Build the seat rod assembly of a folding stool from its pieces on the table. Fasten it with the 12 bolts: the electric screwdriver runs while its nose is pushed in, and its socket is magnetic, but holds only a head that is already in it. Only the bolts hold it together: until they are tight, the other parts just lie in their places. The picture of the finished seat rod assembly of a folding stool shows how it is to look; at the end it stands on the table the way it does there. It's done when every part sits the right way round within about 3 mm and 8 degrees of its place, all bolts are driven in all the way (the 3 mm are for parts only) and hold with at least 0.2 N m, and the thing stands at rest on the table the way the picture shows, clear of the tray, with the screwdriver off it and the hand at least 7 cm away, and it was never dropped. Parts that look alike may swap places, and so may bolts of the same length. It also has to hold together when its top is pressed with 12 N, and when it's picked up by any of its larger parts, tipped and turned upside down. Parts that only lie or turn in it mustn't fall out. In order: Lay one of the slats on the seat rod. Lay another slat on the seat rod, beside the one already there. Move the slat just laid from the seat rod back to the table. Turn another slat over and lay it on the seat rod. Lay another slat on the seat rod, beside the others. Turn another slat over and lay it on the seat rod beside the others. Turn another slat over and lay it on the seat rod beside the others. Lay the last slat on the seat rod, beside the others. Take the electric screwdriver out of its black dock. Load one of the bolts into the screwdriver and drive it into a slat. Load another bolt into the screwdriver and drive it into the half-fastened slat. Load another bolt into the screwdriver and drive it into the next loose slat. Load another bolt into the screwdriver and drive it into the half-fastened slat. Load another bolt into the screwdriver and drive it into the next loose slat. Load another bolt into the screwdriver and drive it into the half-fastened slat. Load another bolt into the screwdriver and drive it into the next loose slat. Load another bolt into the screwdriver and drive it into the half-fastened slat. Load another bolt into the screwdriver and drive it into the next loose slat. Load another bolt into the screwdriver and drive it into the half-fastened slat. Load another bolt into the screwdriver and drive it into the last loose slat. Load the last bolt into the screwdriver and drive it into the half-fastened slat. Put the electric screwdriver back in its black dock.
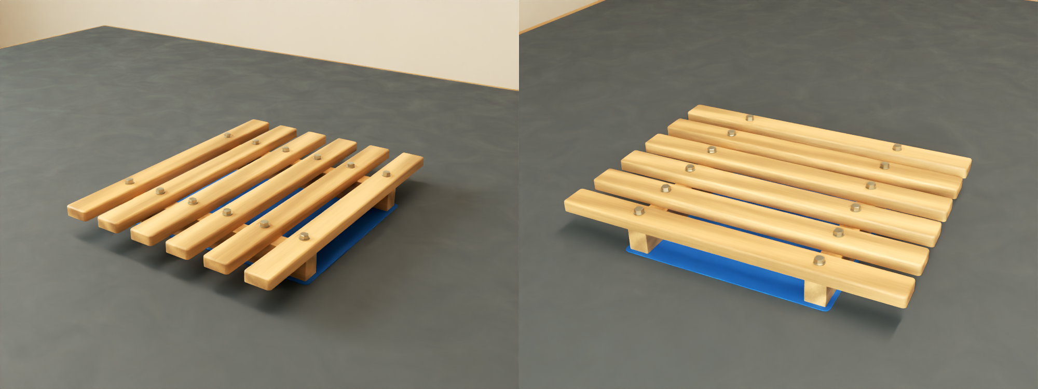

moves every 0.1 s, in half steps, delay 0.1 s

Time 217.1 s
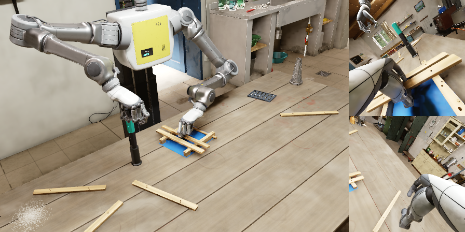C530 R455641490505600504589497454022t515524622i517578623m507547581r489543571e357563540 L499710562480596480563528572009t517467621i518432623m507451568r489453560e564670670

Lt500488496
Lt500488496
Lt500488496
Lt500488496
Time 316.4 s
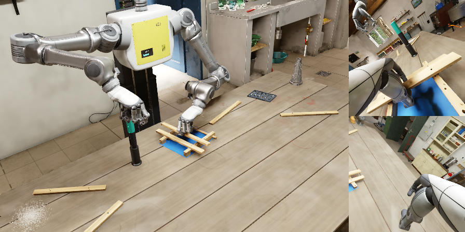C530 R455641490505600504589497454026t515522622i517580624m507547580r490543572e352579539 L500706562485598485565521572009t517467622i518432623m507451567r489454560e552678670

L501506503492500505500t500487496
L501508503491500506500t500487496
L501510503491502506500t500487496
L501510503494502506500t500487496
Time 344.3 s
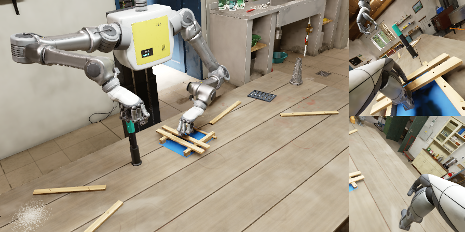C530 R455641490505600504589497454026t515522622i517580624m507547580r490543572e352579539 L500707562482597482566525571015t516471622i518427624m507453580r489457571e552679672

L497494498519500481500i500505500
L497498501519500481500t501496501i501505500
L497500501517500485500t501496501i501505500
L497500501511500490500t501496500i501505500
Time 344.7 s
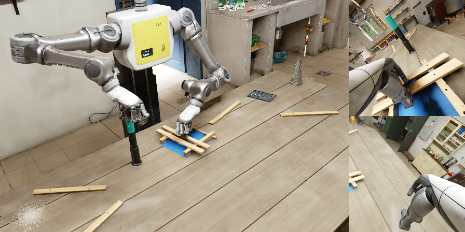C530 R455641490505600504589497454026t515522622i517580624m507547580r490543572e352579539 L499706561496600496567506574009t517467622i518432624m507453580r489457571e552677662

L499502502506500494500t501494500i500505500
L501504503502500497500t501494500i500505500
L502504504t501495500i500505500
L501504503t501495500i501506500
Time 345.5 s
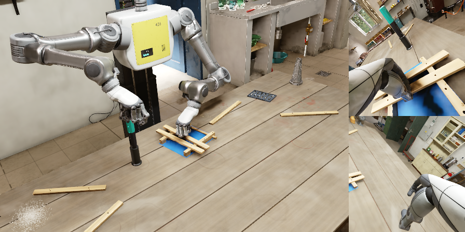C530 R455641490505600504589497454026t515522622i517580624m507547580r490543572e352579539 L499708561501600501567498574000t519456622i519441623m507453580r489457571e551675659

Lt501487494i503515493
L500500504t501489495i502512494m500500497r500500497
L498500503t501489495m500500497r500500497
Lt501489495m500500497r500500497
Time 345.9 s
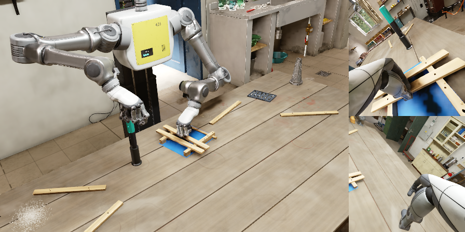C530 R455641490505600504589497454026t515522622i517580624m507547580r490543572e352579539 L500708561501600501567498574000t519454621i520445622m507453576r489457568e552676659

L499500502t501489495m500500497r500500497
L500500500t501489495m500500497r500499497
Lt501489495m500500497r500499497
L501498503t501489495m500500497r500499497
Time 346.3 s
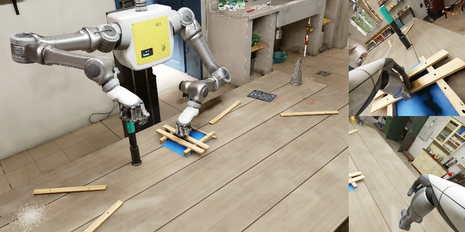C530 R455641490505600504589497454026t515522622i517580624m507547580r490543572e352579539 L499708561501600501567498574000t519454621i523446622m507453573r489457565e551676659

L500496504t501489495m500500497r500499498
L498492503t501489495m500499498
L499490502t501489495m500499498r500498499
L501486503t501489495m500499499
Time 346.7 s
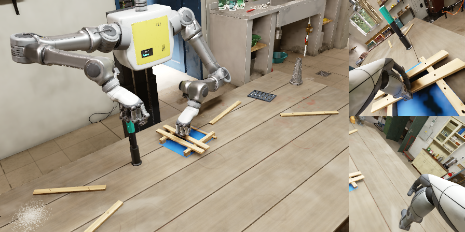C530 R455641490505600504589497454026t515522622i517580624m507547580r490543572e352579539 L499707562501600501567498574000t519454621i523446622m507453569r489455561e551676659

L501488503t501489495
L502492501t501489495
Lt501489495
Lt501489495
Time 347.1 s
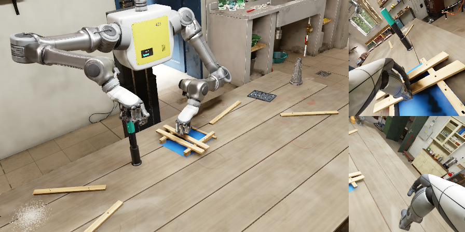C530 R455641490505600504589497454026t515522622i517580624m507547580r490543572e352579539 L499705561501600501567498574000t519454621i523446622m507452568r489453560e552675658

Lt501489495
Lt501489495
Lt501489495
Lt501489495
Lt501489495
Lt501489495
Lt501489495
Lt501489495
Lt501489495
Lt501489495
Lt501489495
Lt501489495
Lt501489495
Lt501489495
Lt501489495
Lt501489495
Lt501489495
Lt501489495
Lt501489495
Lt501489495
Lt501489495
Lt501489495
Lt501489495
Lt501489495
Lt501489495
Lt501489495
Lt501489495
Lt501489495
Lt501489495
Lt501489495
Lt501489495
Lt501489495
Lt501489495
Lt501489495
Lt501489495
Lt501489495
Lt501489495
Lt501489495
Lt501489495
Lt501489495
Lt501489495
Lt501489495
Lt501489495
Lt501489495
Lt501489495
Lt501489495
Lt501489495
Lt501489495
Lt501489495
Lt501489495
Lt501489495
Lt501489495
Lt501489495
Lt501489495
Lt501489495
Lt501489495
Lt501489495
Lt501489495
Lt501489495
Lt501489495
Lt501489495
Lt501489495
Lt501489495
Lt501489495
Lt501489495
Lt501489495
Lt501489495
Lt501489495
Lt501489495
Lt501489495
Lt501489495
Lt501489495
Lt501489495
Lt501489495
Lt501489495
Lt501489495
Lt501489495
Lt501489495
Lt501489495
Lt501489495
Lt501489495
Lt501489495
Lt501489495
Lt501489495
Lt501489495
Lt501489495
Lt501489495
Lt501489495
Lt501489495
Lt501489495
Lt500495497i498506496m500500502r500501502
Lt498507500i497495500m500501506r500502506
Lt497516501i495483502m500501511r500502507
Lt497516501i497482502r500501506
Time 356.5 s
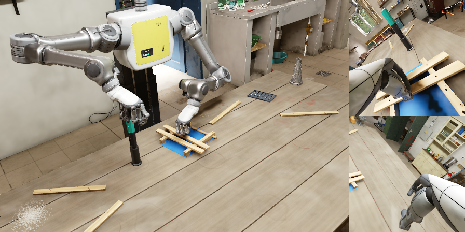C530 R455641490505600504589497454026t515522622i517580624m507547580r490543572e352579539 L499705561501600501567498574000t519456621i520445622m507452570r489455563e552675658

Lm500500506r500501506
hold
hold
hold
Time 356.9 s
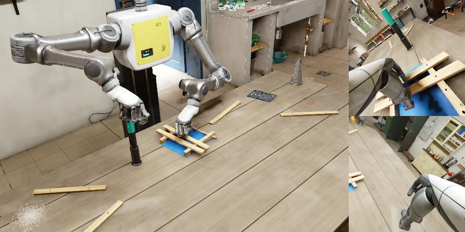C530 R455641490505600504589497454026t515522622i517580624m507547580r490543572e352579539 L499705561501600501567498574015t516472622i518427624m507453580r489456571e552675658

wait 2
L502500504496500502500
L503504507490502508500
L505508508484502514500
L503512509482504517500
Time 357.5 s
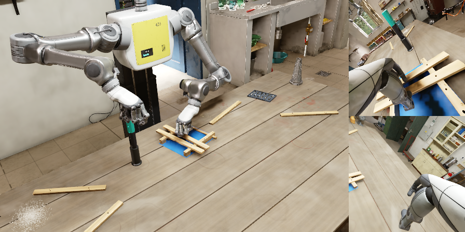C530 R455641490505600504589497454026t515522622i517580624m507547580r490543572e352579539 L500706561499600498568503574016t516472622i517427624m507453580r489456571e552676661

L503510509482504517500
L505510508483504515500
L504510505488502511500
L502512504
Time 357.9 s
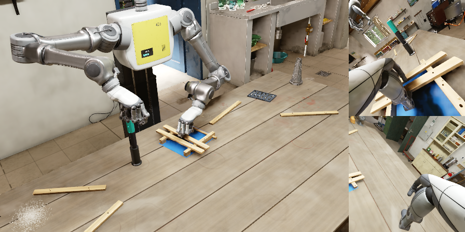C530 R455641490505600504589497454026t515522622i517580624m507547580r490543572e352579539 L500708562488598487568518571016t516472622i517427624m507453580r489456572e553678670

L501508503497500501500
L499502502
hold
Lt500499500i500501500
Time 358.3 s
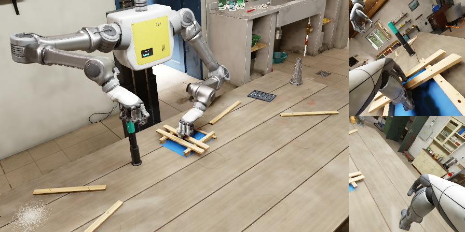C530 R455641490505600504589497454026t515522622i517580624m507547580r490543572e352579539 L500710562484597483568523569016t516472622i517427624m507453580r489456572e553678672

Lt501495500i501505500
hold
Lt501495500i501505500
Lt500499500i500501500
Lt500495499i500505498m500500499r500500498
Lt501491497i501509496m500500496r500500497
Lt501489496i502511495r500500497
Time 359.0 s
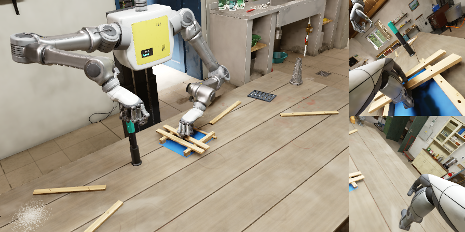C530 R455641490505600504589497454026t515522622i517580624m507547580r490543572e352579539 L500710562484597483568523569011t516469622i518431624m507453580r489456571e553678672

Lt501489497i502511496m500500497r500500497
Lt501489497m500500497r500500497
Lt501489497m500500497r500500497
Lt500490497m500500497r500500497
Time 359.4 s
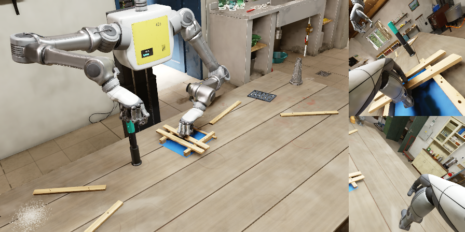C530 R455641490505600504589497454026t515522622i517580624m507547580r490543572e352579539 L500710562484597482568523569008t517467622i519433623m507453575r489456567e553678672

Lt500490497m500500497r500499497
Lt500490497m500500497r500499497
Lt500490497m500500497r500499497
Lt500490497m500499497
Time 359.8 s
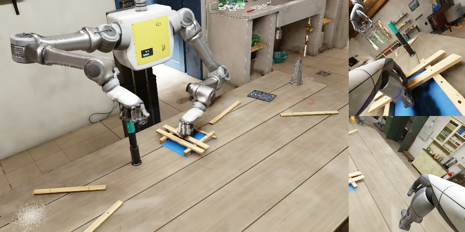C530 R455641490505600504589497454026t515522622i517580624m507547580r490543572e352579539 L500709562484597482568523569008t517467622i519433623m507453571r489456563e553678672

Lt500490497r500499498
Lt500490497
Lt500490497m500499499r499498499
Lt500490497
Lt500490497
Lt500490497
Lt500490497
Lt500490497
Lt500490497
Lt500490497
Lt500490497
Lt500490497
Lt500490497
Lt500490497
Lt500490497
Lt500490497
Lt500490497
Lt500490497
Lt500490497
Lt500490497
Lt500490497
Lt500490497
Lt500490497
Lt500490497
Lt500490497
Lt500490497
Lt500490497
Lt500490497
Lt500490497
Lt500490497
Lt500490497
Lt500490497
Lt500490497
Lt500490497
Lt500490497
Lt500490497
Lt500490497
Lt500490497
Lt500490497
Lt500490497
Lt500490497
Lt500490497
Lt500490497
Lt500490497
Lt500490497
Lt500490497
Lt500490497
Lt500490497
Lt500490497
Lt500490497
Lt500490497
Lt500490497
Lt500490497
Lt500490497
Lt500490497
Lt500490497
Lt500490497
Lt500490497
Lt500490497
Lt500490497
Lt500490497
Lt500490497
Lt500490497
Lt500490497
Lt500490497
Lt500490497
Lt500490497
Lt500490497
Lt500490497
Lt500490497
Lt500490497
Lt500490497
Lt500490497
Lt500490497
Lt500490497
Lt500490497
Lt500490497
Lt500490497
Lt500490497
Lt500490497
Lt500490497
Lt500490497
Lt500490497
Lt500490497
L501500503t500490497
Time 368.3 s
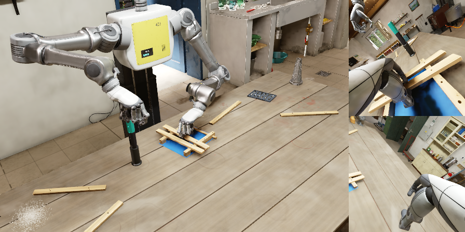C530 R455641490505600504589497454026t515522622i517580624m507547580r490543572e352579539 L500709562484597482568523569009t517467622i519433623m507451568r488453560e553678672

L501496503t500490497
L501492503t500490497
L501490503t500490497
L501490503t500490497
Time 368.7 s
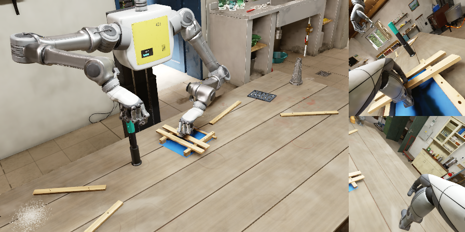C530 R455641490505600504589497454026t515522622i517580624m507547580r490543572e352579539 L500709562484597483568523569008t517466621i518433624m507451568r488453560e553678672

L501490503t500491497
L499492502500498500500t500491497
L497496501500494500500t500491498
L497496501500492500500t500491498
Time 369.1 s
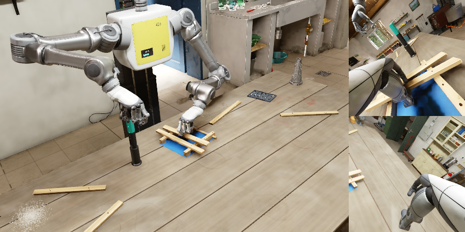C530 R455641490505600504589497454026t515522622i517580624m507547580r490543572e352579539 L500707562485597483568523570008t517466621i518432624m507451568r488453560e553678672

L499496502500492500500t500491498
L500500500500494500500t500491498
L500506500t500491498
L499506502t500491497
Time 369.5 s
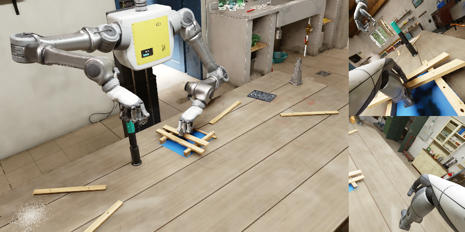C530 R455641490505600504589497454026t515522622i517580624m507547580r490543572e352579539 L500707562485597482564523573008t517466622i519433624m507451568r488453560e551680673

L499506502t500491497
L499504502t500491497
L500502504t500491498
L500500504t500491498
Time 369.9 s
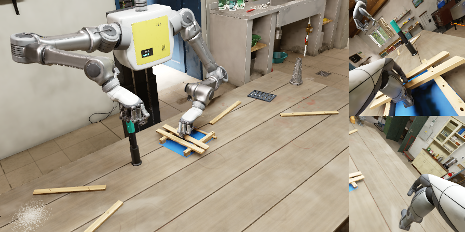C530 R455641490505600504589497454026t515522622i517580624m507547580r490543572e352579539 L500709562485597482564523573008t517466621i519433624m507451568r488453560e550680673

Lt500491498
L501502503t500491497
Lt500491497
Lt500491497
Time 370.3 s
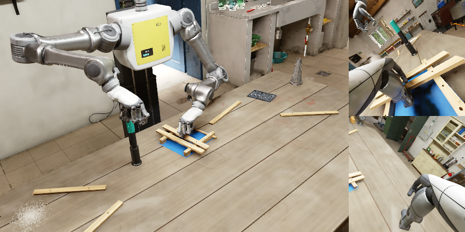C530 R455641490505600504589497454026t515522622i517580624m507547580r490543572e352579539 L500709562485597482564523573008t517466622i519433624m507451568r488453560e550680673

Lt500491498
Lt500491498
Lt500491498
Lt500491497
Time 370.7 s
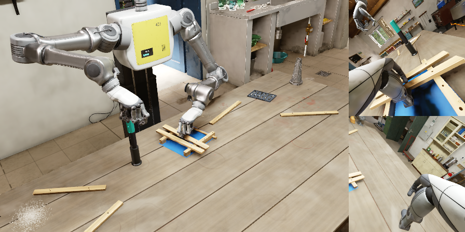C530 R455641490505600504589497454026t515522622i517580624m507547580r490543572e352579539 L500709562485597482564523573008t517466622i519433624m507451568r488453560e550680673

Lt500491497
Lt500491497
Lt500491498i502510495
Lt500491498
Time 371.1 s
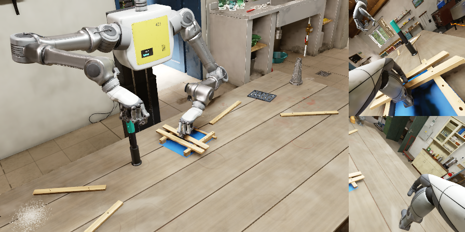C530 R455641490505600504589497454026t515522622i517580624m507547580r490543572e352579539 L500709562485597482564523573008t517466621i519433624m507451568r488453560e550680673

Lt500491498
Lt500491497
Lt500491497
Lt500491497
